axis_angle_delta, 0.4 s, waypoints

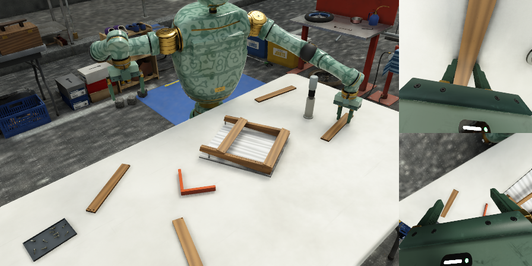R 363 -506 287, 0 0 -100, -1 100 0, 110. L 606 432 17, 0 0 -100, -92 -40 0, 38. Base. Camera 1575 -675 893, -77 29 -57, 39 92 -6

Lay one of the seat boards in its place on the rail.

right position: 0.0 0.0 0.0; rotation: 0.31 0.77 -0.56 0.1
left position: 0.1 -0.3 1.2; rotation: -0.54 0.46 0.70 0.4; gripper: 3.1
base: 0.0 0.0 0.0
